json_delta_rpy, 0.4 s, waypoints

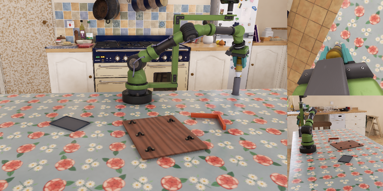R -64 619 184, -31 33 -89, 79 62 -4, 41. Camera 1259 -83 433, -95 9 -31, 9 100 1

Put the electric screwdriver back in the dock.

{"arm": {"position": {"x": -0.4, "y": 1.3, "z": -9.4}, "rotation": {"roll": 0.0, "pitch": -0.5, "yaw": 0.0}, "grip": 0.01}}
